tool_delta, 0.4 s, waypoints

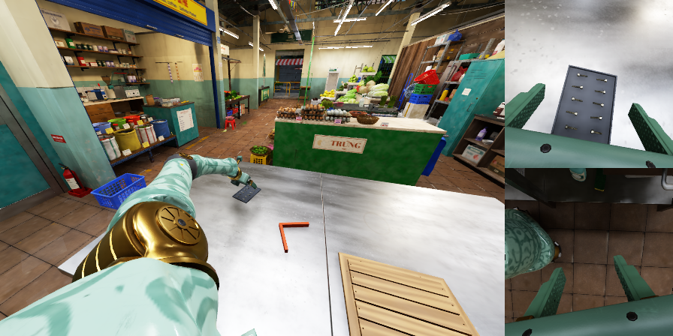R 445 457 -228, 1 98 21, 100 0 -5, 64. L -36 518 772, 36 77 53, 82 0 -57, 110. Base. Head 63 29. Camera 589, 0 48 88, 100 0 0

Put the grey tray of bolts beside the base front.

R500500500 L469506544 E499500
